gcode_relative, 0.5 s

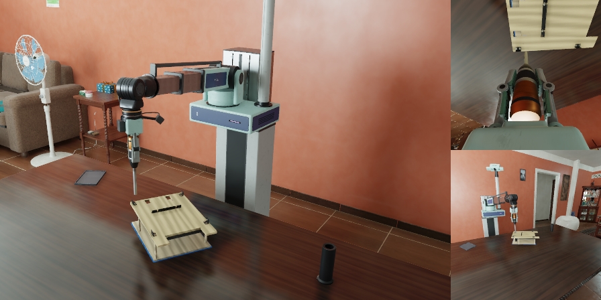R 787 141 272, 4 3 -100, 49 87 4, 34. Base. Camera 1729 1131 792, -78 -52 -35, -56 83 3

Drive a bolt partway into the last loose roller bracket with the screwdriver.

G91 G1 X-4.7 Y-8.9 Z-2.4 A0.0 B0.0 C0.0 S0.0
